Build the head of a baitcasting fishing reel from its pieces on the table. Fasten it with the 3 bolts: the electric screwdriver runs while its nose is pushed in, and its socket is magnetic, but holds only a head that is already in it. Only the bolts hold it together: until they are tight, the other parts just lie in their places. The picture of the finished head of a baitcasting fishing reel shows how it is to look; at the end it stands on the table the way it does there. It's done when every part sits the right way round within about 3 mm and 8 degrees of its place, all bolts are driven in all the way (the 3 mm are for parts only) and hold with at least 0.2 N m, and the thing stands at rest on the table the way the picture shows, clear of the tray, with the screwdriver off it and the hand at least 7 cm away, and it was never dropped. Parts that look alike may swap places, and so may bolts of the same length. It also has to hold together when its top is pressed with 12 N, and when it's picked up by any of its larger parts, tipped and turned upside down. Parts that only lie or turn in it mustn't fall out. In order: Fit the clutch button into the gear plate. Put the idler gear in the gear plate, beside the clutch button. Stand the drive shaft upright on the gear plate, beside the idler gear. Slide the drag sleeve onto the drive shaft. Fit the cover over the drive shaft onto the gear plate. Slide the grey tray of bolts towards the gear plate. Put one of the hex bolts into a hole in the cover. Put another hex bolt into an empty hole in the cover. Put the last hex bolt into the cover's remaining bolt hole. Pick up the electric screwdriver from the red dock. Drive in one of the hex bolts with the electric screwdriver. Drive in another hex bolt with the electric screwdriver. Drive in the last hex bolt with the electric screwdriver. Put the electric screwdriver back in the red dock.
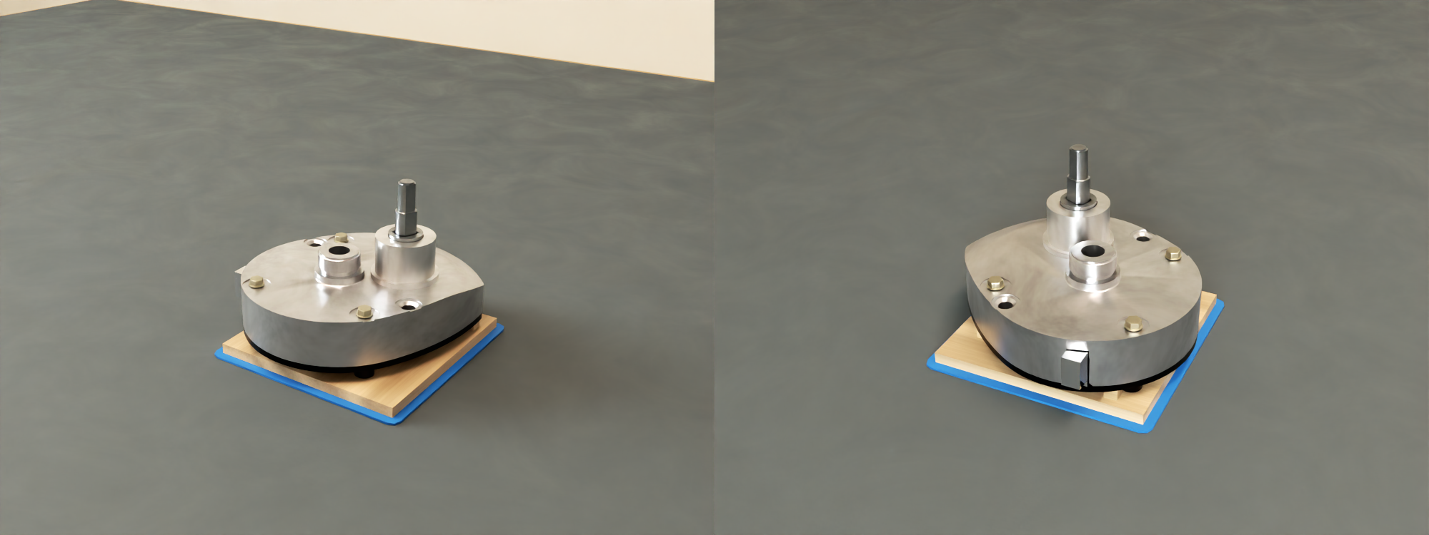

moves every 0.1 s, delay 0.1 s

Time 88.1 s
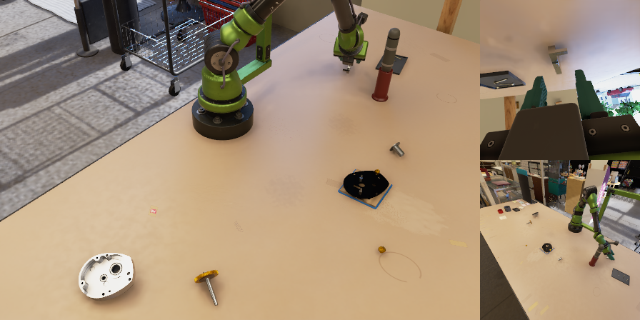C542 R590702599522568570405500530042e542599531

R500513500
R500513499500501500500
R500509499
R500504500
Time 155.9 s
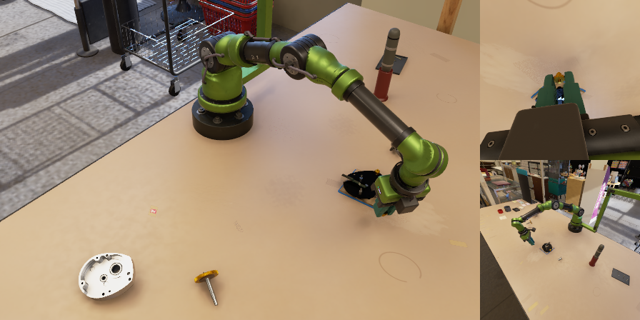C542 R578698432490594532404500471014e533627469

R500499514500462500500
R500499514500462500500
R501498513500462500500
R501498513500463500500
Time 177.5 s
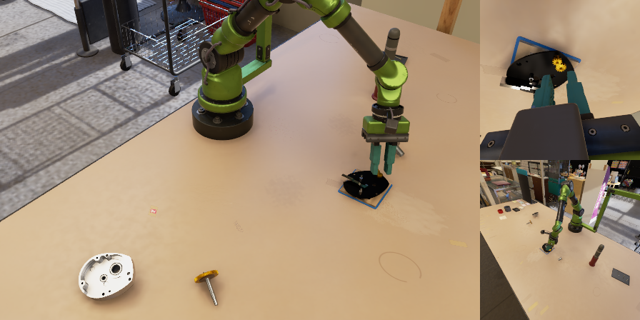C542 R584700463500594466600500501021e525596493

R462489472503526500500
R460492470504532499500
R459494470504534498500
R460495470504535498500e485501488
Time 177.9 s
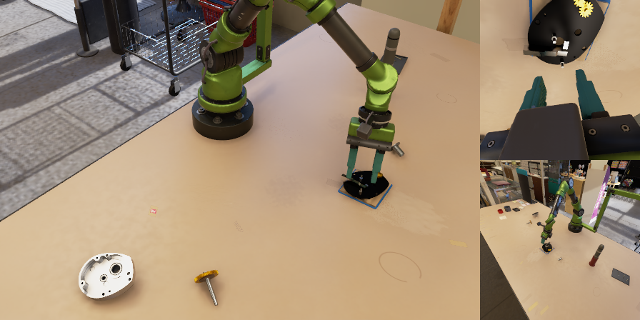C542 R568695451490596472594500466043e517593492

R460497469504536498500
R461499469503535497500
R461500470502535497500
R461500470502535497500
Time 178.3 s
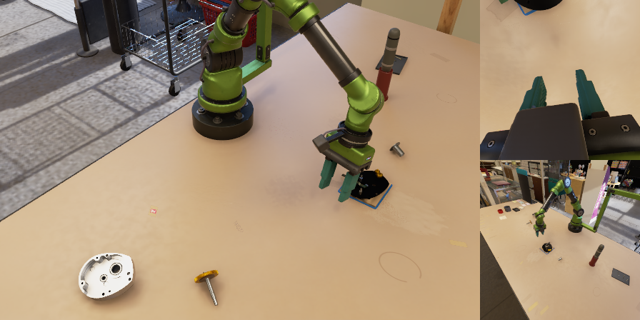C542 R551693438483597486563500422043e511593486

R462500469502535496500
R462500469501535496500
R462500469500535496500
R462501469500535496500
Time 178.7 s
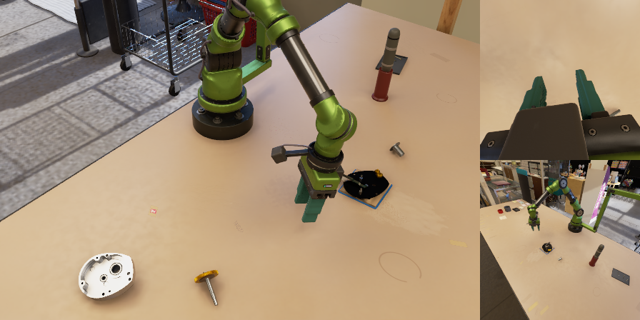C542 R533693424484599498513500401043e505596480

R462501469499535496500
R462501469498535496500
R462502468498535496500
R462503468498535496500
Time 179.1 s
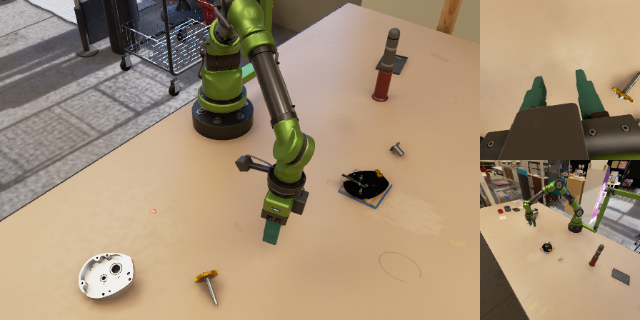C542 R516693410491600504460500409043e499600473

R462504468497535497500
R464506469496532498500
R466507470496528498500
R469507474497521499500
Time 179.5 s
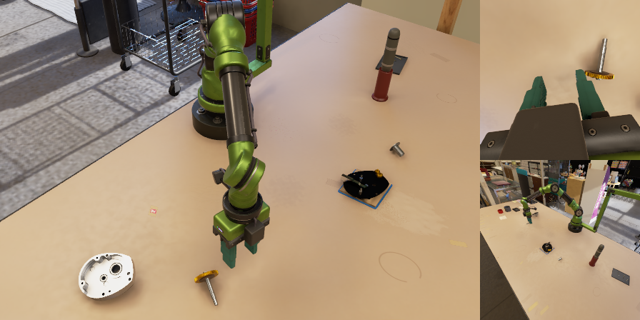C542 R500695396498600503419500441043e494608466

R474509479498512499500
R483511485499506500500
R491514492
R497511497
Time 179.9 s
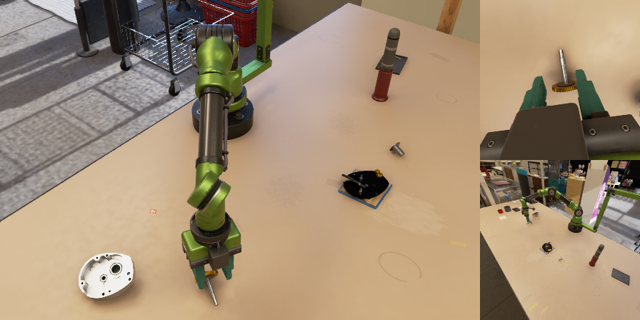C542 R489699387500600501408500461043e489616460

hold
hold
hold
hold
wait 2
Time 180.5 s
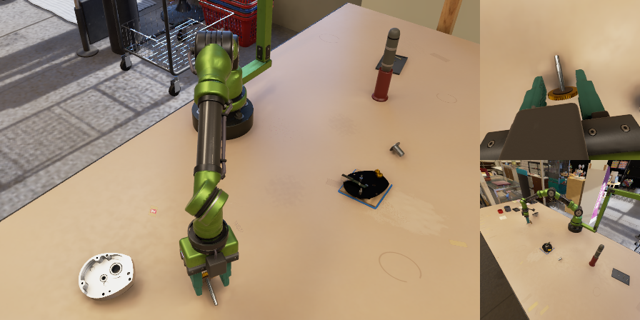C542 R488702386499600500408499461043e489618459

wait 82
R500500500500500500482
R500506500
R500514500500500499500
R501517500
R501515500499500500500
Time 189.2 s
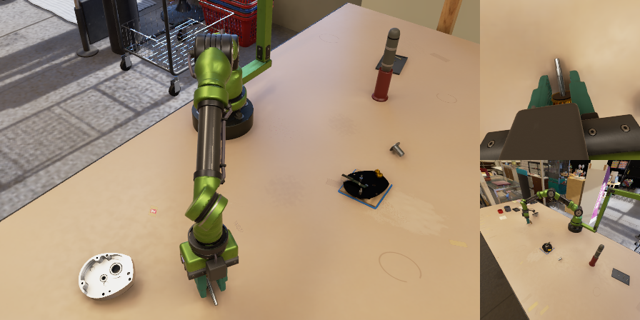C542 R488706386500600500408500461025e489619458

R501511500
R500505500
hold
R500499500500500500475
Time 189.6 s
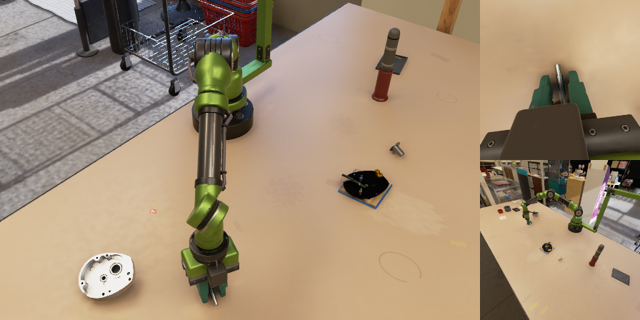C542 R488710386500600500408500461025e489621457

hold
hold
hold
hold
hold
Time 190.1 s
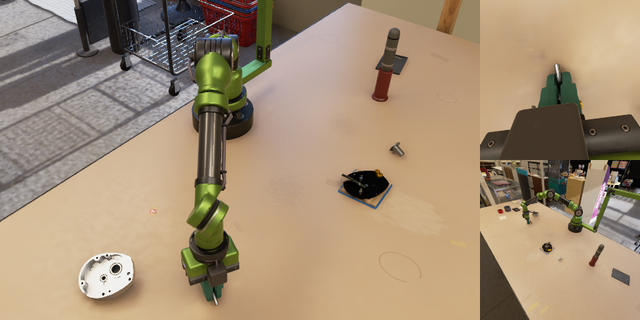C542 R488710386500600500408500461008e489620457

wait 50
R500499500
R500490500
R502480501500501500500e497490505
R513479509500505500500
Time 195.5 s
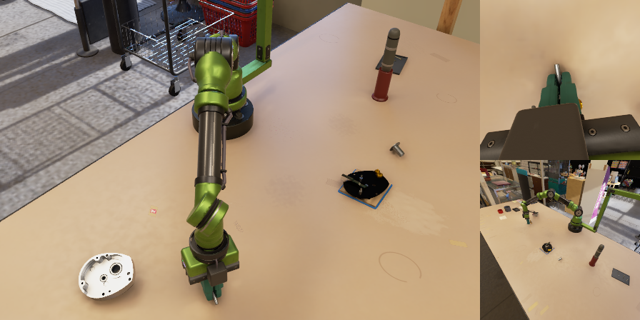C542 R488708386500600500408500461007e489620458

R526484518500510500500
R536491525500517500500
R540497529501522500500
R543500530501524500500
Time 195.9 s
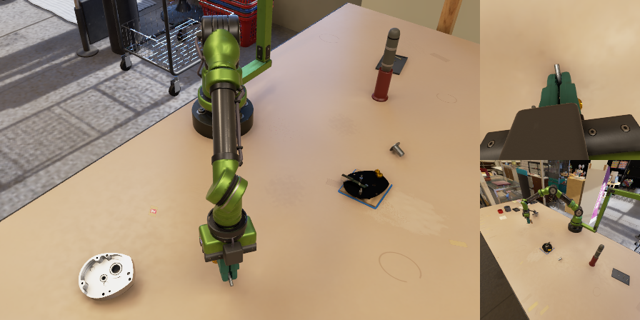C542 R498701393500600499403499476007e493610464

R543500530501525500500
R543500530500525500500
R543500530500525500500
R543501530501525500500
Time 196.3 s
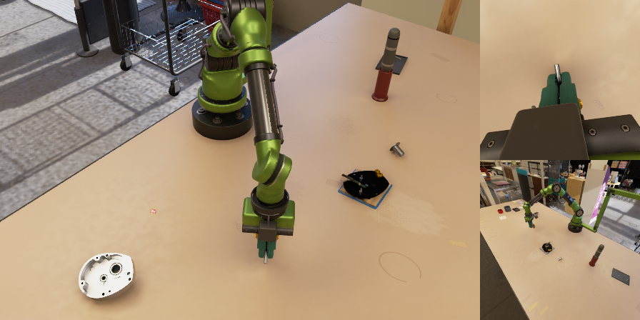C542 R517701406499600499401499513007e505603472

R543501529501524499500
R541501528500523499500
R538503526500522500500
R533506523501517500500
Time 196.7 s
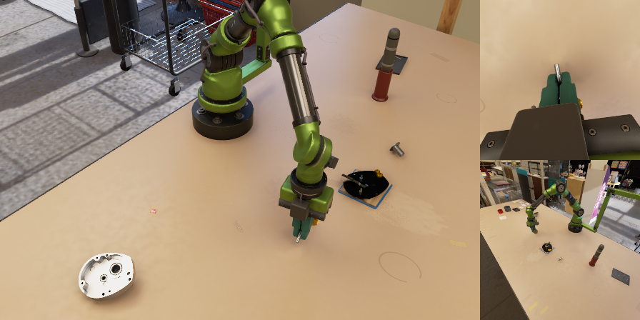C542 R536702419500600499412500548007e515600480

R526508519501511500500
R516512512500506500500
R507515505
R502510501
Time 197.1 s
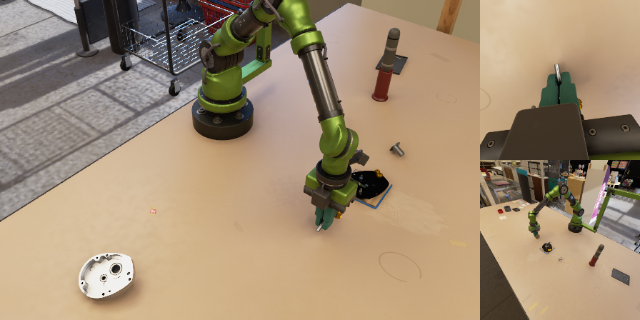C542 R548705427499600500423500563007e522601483

hold
hold
hold
hold
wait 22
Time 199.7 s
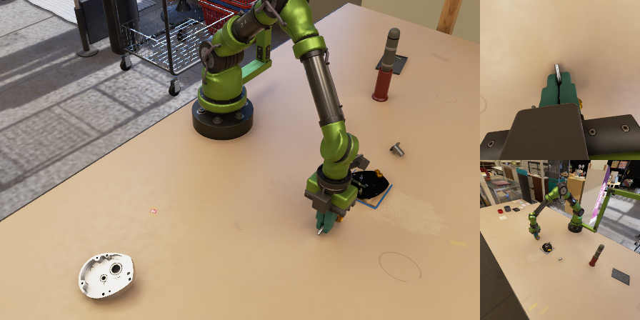C542 R548708427499600500423500564007e523602483

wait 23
R500500500499501498500
R501500500496503494500
R501500500493504490500
R501500500492505488500
R501500499492505488500
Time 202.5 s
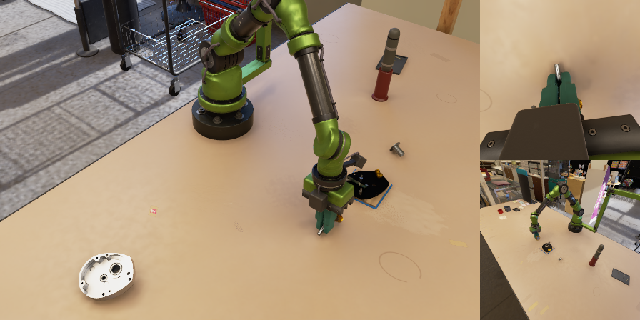C542 R548708427508600494426510566007e520599484

R501500499492505488500
R501500500493505488500
R500500500493505488500
R500500499493505490500
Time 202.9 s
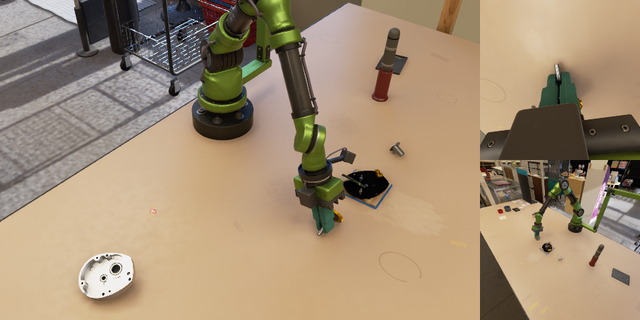C542 R549709427525595481435531569007e512595484

R500500499
hold
R500501500
R500502500
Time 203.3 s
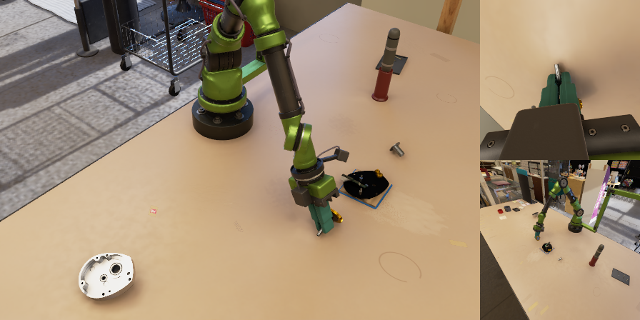C542 R549709427532591474441541570007e505595482

hold
R500500500
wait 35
R500500500500500500515
hold
hold
hold
hold
hold
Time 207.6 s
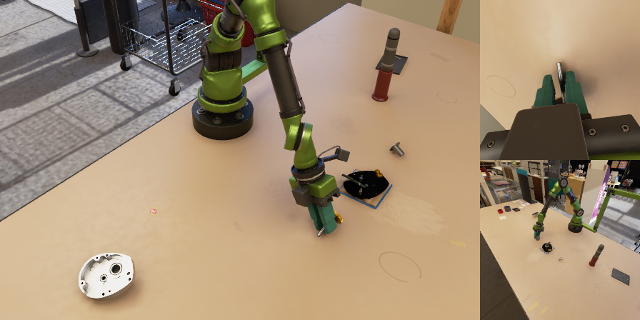C542 R549708427532591473441541569021e505594482

R499502502500500500539
R495496502500503500500
R489492503502506502500
R489491501503512505500
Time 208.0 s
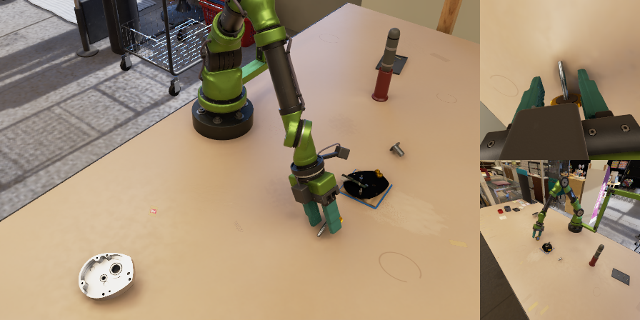C542 R548706427531591472443541571057e505593484

R493491500503519507500
R495491499503523508500
R495490499506527509500
R494490501509531510500e537511518
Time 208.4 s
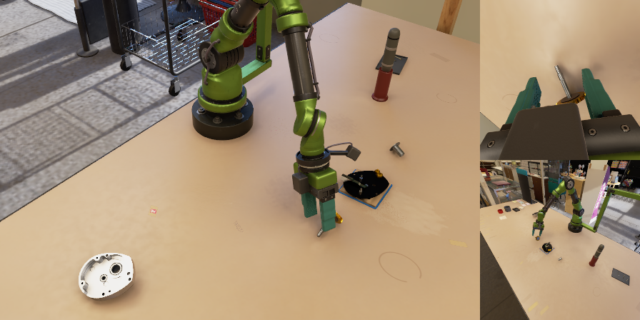C542 R544702427512595471462531587060e518592494

R494489502511533509500
R495489503512534505500
R498489503512534501500
R499488503510534498500
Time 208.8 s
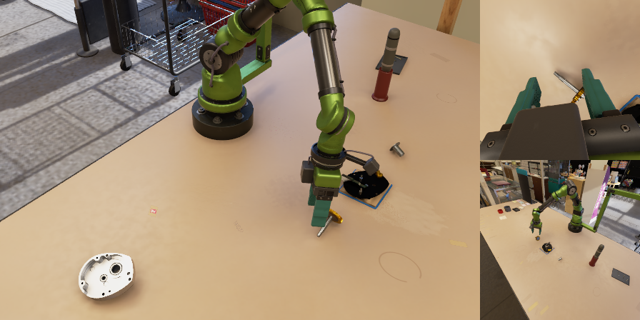C542 R542697428492599487508513599060e531597498

R499488502507536496500
R500488501505536495500
R500487500503536496500
R499487499502537498500
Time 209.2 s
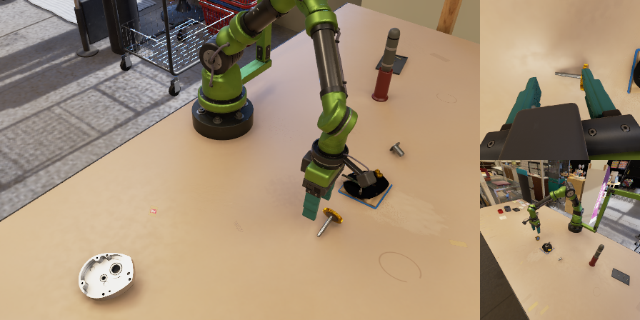C542 R542692428495600501559502580060e533600496

R499487500503537500500
R497489500506536502500
R497495500510534502500
R497501500513532501500
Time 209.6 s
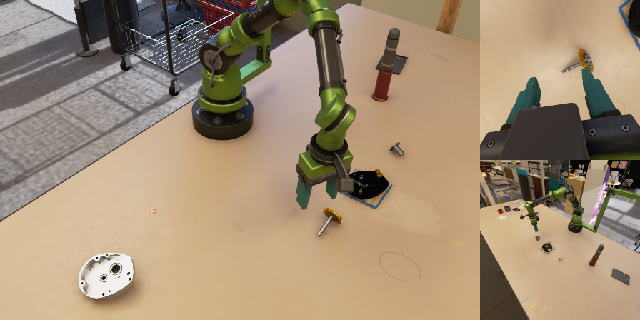C542 R541686428497599510593499536060e536602496

R499506501516529498500
R501508502517527495500
R502508503518525492500
R503507503517524490500
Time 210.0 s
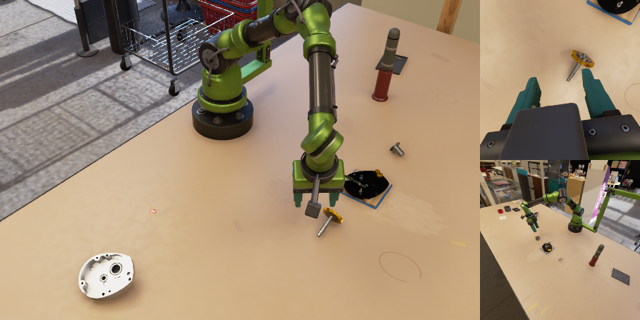C542 R541689429511594533599492491060e535609485

R504506502516523487500
R505506500514522485500
R504506498511521485500
R504506498508520486500
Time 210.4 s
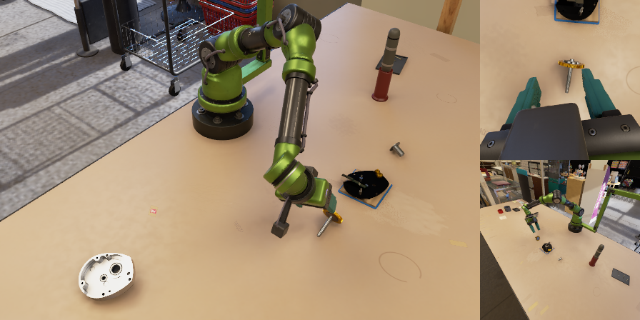C542 R543692429542579544587479455060e529614475

R504507498505518488500
R503509498503515490500
R501512498501511494500
R500514499500506497500
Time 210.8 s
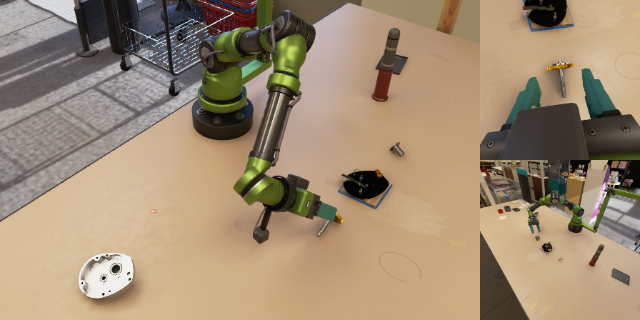C542 R544695428565567536568470433060e526616471

R500509500
hold
hold
hold
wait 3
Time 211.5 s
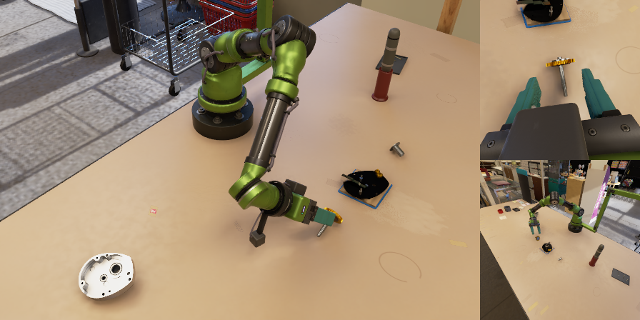C542 R544699428567566533565468431060e527618470

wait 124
R502502500500501500460
R506507501500501500460
R509512502500500500460
R510514502
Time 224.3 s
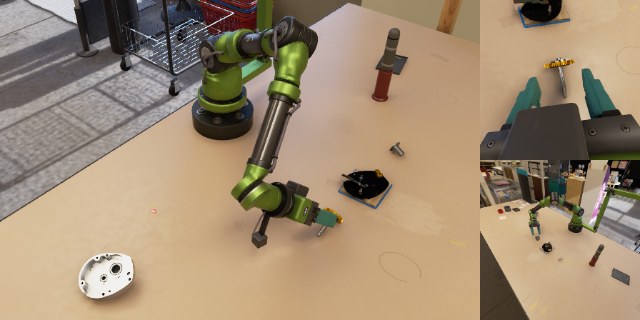C542 R546701429568566533565468430059e527618470

R509512501500501500463
R506510501
R504508501
hold
